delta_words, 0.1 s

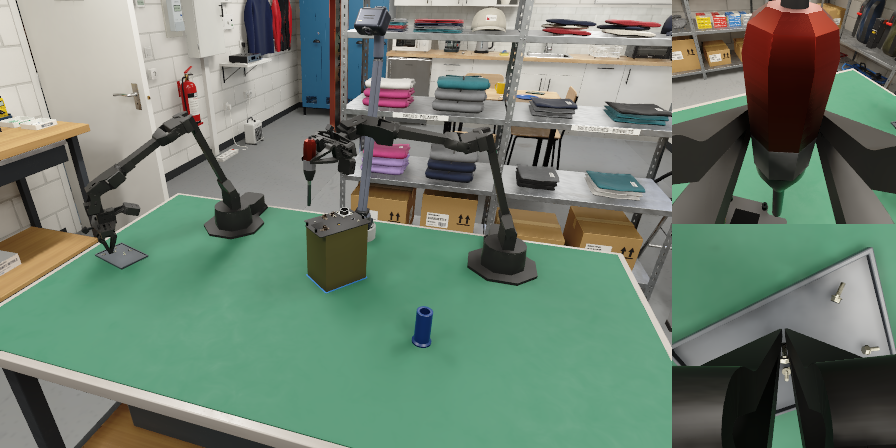R -717 714 1218, 3 100 2, -55 0 83, 2. L -69 379 1120, -70 29 -65, -68 -2 73, 33. Camera 1507, 0 45 89, 100 0 0

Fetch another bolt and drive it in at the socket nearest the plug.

R right 21 up 19 near 12 tipnear 1 cw 1 tipright 2 close 2 L right 0 close 10
